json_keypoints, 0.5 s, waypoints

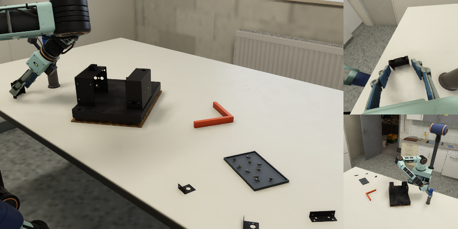R 342 223 39, -35 62 -71, 87 50 0, 71. Base. Camera -207 -1054 514, 66 62 -42, 68 -73 0
{"arm": {"points": [384.1, 149.2, 123.9, 302.7, 200.4, 38.9, 381.8, 245.7, 39.3]}, "base": [0.0, 0.0, 0.000]}

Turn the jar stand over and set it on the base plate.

{"arm": {"points": [384.2, 149.3, 129.2, 302.7, 200.5, 44.2, 381.9, 245.8, 44.5]}, "base": [0.0, -0.1, 0.000]}
